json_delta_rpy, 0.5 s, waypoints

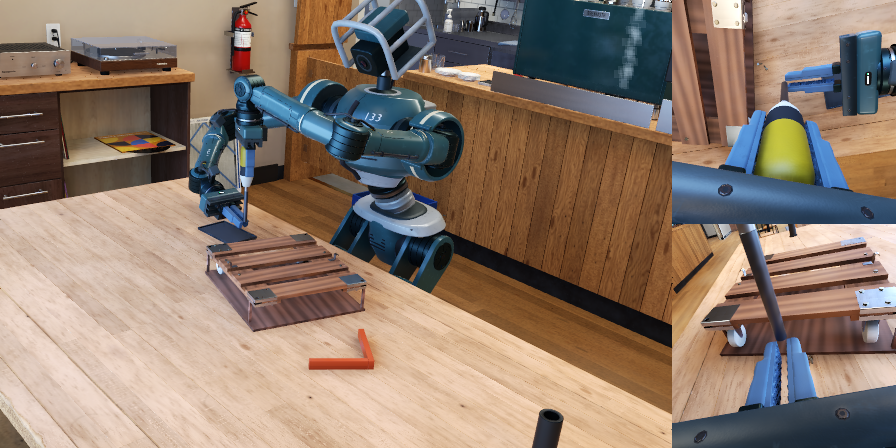R 420 -93 92, 1 96 -27, 100 -1 0, 8. L 418 -77 240, -1 1 -100, -41 -91 -1, 35. Base. Camera 1506 1363 803, -65 -66 -36, -73 68 8

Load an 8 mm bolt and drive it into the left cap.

{"right": {"position": {"x": 0.9, "y": -24.0, "z": 5.8}, "rotation": {"roll": -8.2, "pitch": -14.6, "yaw": 6.7}, "grip": 0.08}, "left": {"position": {"x": 23.1, "y": 41.7, "z": 8.8}, "rotation": {"roll": 0.1, "pitch": 0.0, "yaw": 13.5}, "grip": 0.00}, "base": {"forward": 0.1, "left": 0.0, "turn_left": 0.0}}
